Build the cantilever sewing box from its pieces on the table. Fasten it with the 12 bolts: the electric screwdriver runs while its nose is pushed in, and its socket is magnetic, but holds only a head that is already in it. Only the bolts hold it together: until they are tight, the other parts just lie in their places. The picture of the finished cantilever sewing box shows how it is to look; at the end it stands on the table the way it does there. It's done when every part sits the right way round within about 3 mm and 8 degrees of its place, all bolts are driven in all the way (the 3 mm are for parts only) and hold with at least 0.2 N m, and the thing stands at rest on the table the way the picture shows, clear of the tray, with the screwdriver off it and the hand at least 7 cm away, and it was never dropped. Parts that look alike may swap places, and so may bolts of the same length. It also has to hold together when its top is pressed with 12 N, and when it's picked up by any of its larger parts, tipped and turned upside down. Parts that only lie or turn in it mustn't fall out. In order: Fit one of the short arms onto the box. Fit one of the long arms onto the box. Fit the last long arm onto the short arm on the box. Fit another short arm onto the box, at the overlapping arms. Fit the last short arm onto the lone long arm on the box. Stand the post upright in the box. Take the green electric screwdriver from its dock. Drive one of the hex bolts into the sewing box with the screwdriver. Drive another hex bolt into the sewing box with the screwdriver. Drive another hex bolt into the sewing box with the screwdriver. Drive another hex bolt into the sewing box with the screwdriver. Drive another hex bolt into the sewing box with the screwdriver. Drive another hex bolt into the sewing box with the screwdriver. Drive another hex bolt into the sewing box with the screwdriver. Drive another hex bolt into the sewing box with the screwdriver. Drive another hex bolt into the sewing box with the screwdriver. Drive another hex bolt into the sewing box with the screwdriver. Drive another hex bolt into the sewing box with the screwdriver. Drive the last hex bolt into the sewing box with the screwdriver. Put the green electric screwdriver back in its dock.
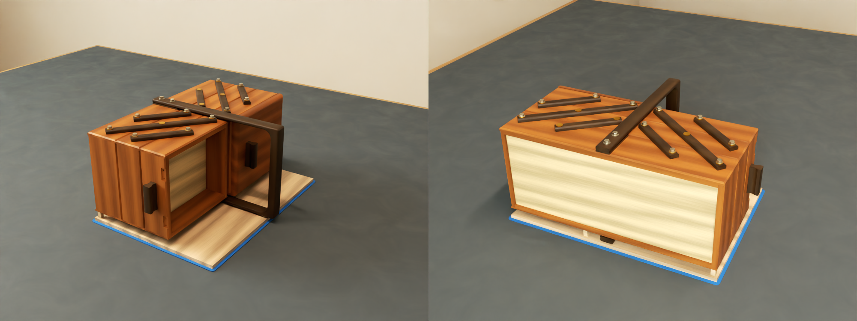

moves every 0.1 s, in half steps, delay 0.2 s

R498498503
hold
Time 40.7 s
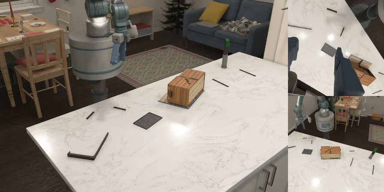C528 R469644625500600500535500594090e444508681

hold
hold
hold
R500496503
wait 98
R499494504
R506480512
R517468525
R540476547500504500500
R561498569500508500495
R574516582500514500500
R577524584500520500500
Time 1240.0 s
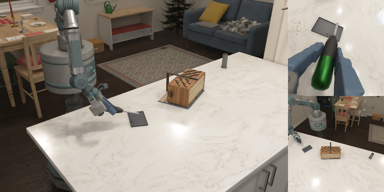C528 R462701590562577513531491405036e408565623

R569444511464450491500
R572444513464450491500
R576444518464450491500
R578446522466450492500
R580448526466448492500
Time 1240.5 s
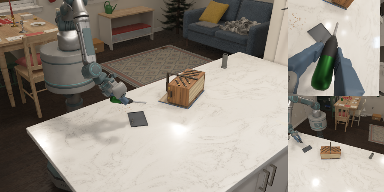C528 R479688592561578516565463433036e418558631

R581450532467448491500
R582448538467450488500
R581448545467450488500
R579448551468448489500
R579446555468448489500
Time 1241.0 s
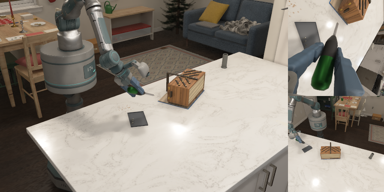C528 R500676599559578520581444482036e427553640

R579446558468448489500
R580448564467448488500
R579452568468448489500
R576454573469448488500
R570456576469446488500
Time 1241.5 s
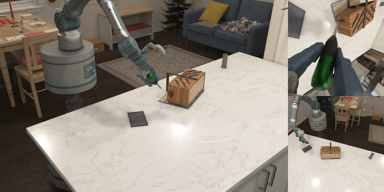C528 R521664614556579523571439536036e436548652

R565454580471446486500
R562456585469448488500
R561460589471448486500
R560464591471446486500
R557468589472446487500
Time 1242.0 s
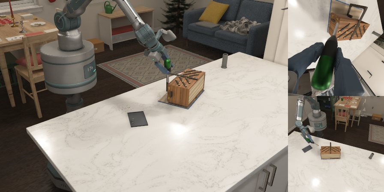C528 R538654634553581527538449578036e443545664

R552470588472446487500
R545472590471446486500
R539474593471446486500
R534476592472446487500
R535480590473446485500
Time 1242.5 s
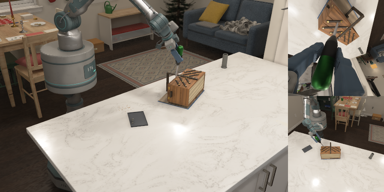C528 R552648656548582530490471595036e449544675

R535486588475448487500
R534490585478452486500
R535498578483462490500
R537508572487470491500
R528520550494480495500
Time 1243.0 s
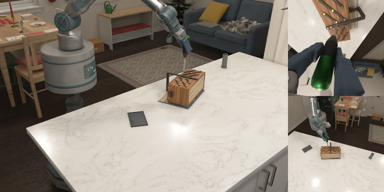C528 R561645678544584533447495584036e454545685

R514532525
R502526504
hold
hold
R496494499498500499500
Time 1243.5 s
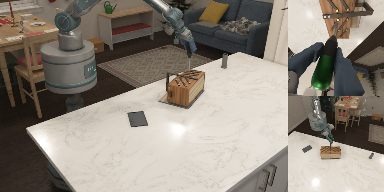C528 R567652687542584534437499578036e459550687

hold
hold
hold
hold
hold
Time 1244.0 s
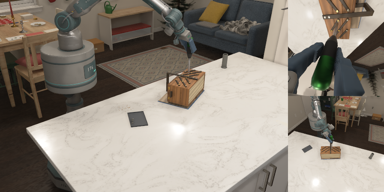C528 R566652687542584534437500578036e459550687

hold
hold
hold
hold
hold
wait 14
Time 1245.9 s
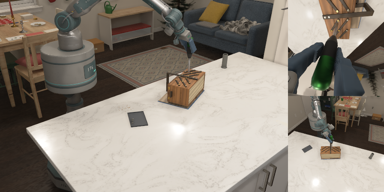C528 R566652687542584534437500578036e459550687

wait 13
R497496498
R497500498
R497504498
R497506498
R494504498
R494504498
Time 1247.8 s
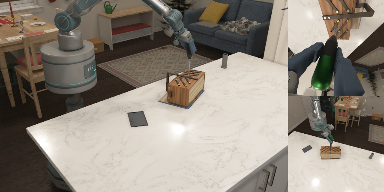C528 R566653686542584534437500578036e459551687

R496504499
R497504500
R497502500
hold
hold
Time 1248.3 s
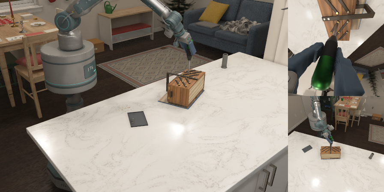C528 R566655686542584534437500578036e460552687

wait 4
R497498500
R497504500
R497508500
R498508499
R497508498
R496510499
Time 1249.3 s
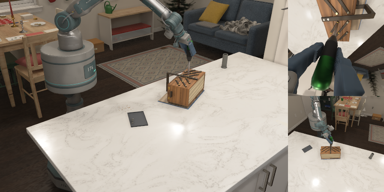C528 R566657686542584534437500578036e460553687

hold
hold
R497506500
hold
R498506499
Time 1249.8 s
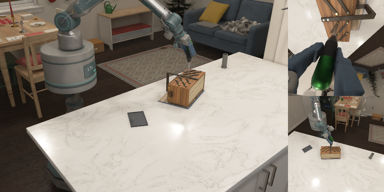C528 R566657686542584534437500578036e461553686

R497506500
hold
R497506500
hold
R497508500
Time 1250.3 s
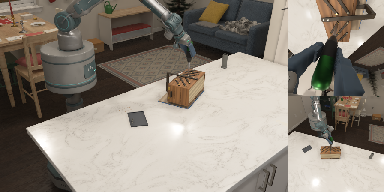C528 R566658686542584534437500578036e461553686

hold
hold
hold
hold
hold
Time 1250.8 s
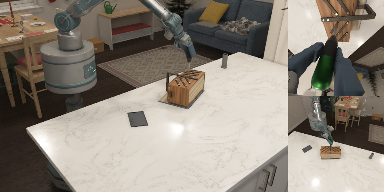C528 R566658686542584534437500578036e461553686

hold
R497508500
hold
hold
hold
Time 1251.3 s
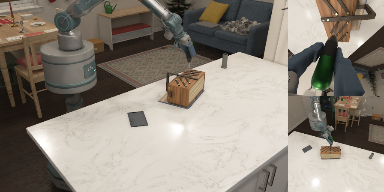C528 R566658686542584534437500578036e461554686

hold
hold
hold
R497508500
hold
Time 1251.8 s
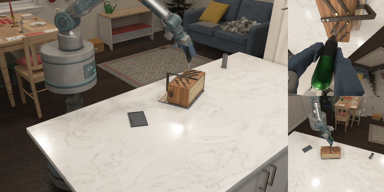C528 R566658686542584534437500578036e461554686

hold
hold
hold
hold
hold
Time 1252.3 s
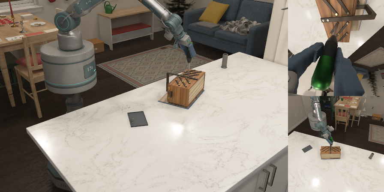C528 R566659686542584534437500578036e461554686

R497508498
hold
hold
R497506500
hold
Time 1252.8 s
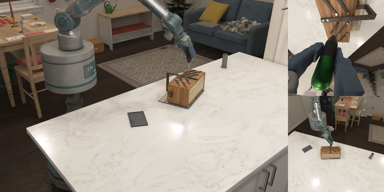C528 R566659686542584535437500578036e461554686

R497508500
hold
hold
hold
hold
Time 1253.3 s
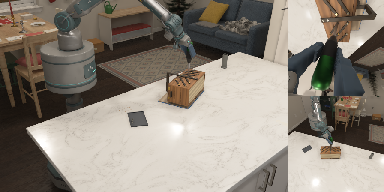C528 R566659686542584534437500578036e461554686

hold
hold
hold
hold
hold
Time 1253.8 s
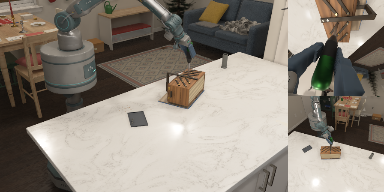C528 R566659686542584534437500578036e461554686

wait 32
R496502499
R496496499
R496490499
R496486499
R494472498
R492450494
R473440480497504500500
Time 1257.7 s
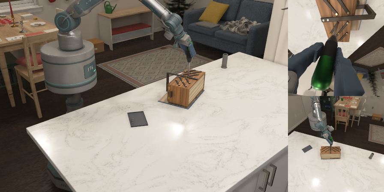C528 R566657686542584534437500578036e460552686

R448448459499508502500
R431466439500514500500
R422484428500518500500
R420502424500522500500
R421512422500524500500
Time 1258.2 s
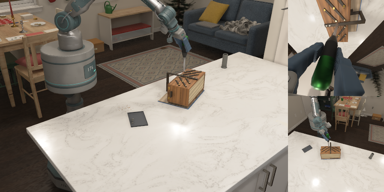C528 R554647675545584530445500583036e449541684

R422518423500526500500
R424522424499526502500
R424526424499526502500
R424526424499526502500
R423528426499526502500
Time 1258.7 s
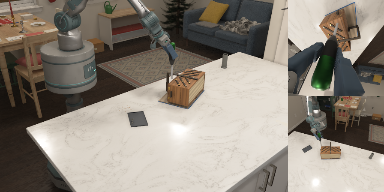C528 R535652656551584520464500593036e440535677

R423530429499526502500
R422532430499526502500
R423534429500526500500
R424536427498526499500
R425536430497526500500
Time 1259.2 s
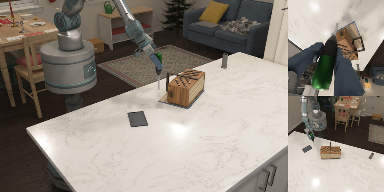C528 R517661637553584508486500599036e433534669

R425536430499526502500
R424538432499526502500
R425544430499526502500
R429546431499524502500
R435548437499518502500
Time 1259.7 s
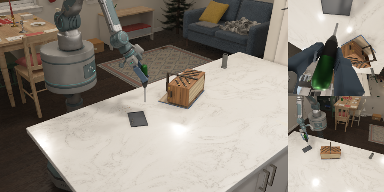C528 R498672618554584495509500600036e428537658

R441550449497512500500
R458548466498508499500
R476546485
R492530497
R496512502499500502500
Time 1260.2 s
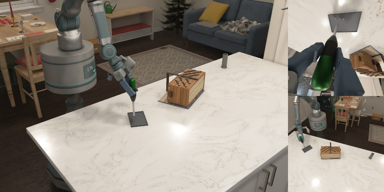C528 R486685606553584490519500598036e426545647

hold
hold
hold
hold
hold
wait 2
